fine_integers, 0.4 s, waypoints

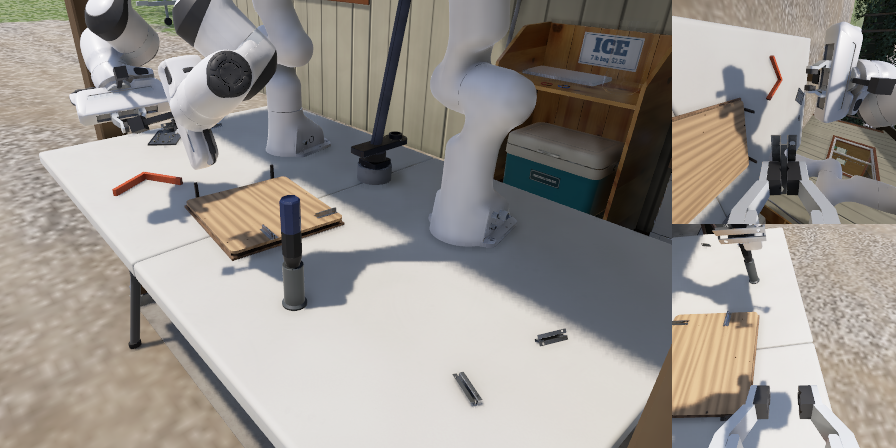R 604 -158 243, 8 83 -55, 99 -12 -3, 23. L 576 34 287, -3 -87 -49, 0 -49 87, 5. Camera 945 966 587, -56 -67 -48, -77 64 0
60360,-15807,24285,-17446,-15188,-9044,2267,57580,3434,28699,20819,-126,-283,451

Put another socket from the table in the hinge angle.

60514,-25032,21285,-19725,-14512,-8313,2267,55648,5020,28699,23902,-489,-332,0
